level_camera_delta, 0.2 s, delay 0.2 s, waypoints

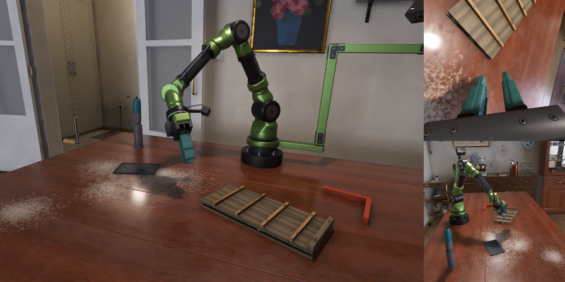R -59 252 704, 29 78 -55, 20 -61 -76, 28. Camera 371, 1 27 96, 100 -3 0

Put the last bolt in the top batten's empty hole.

R431517549511550473500
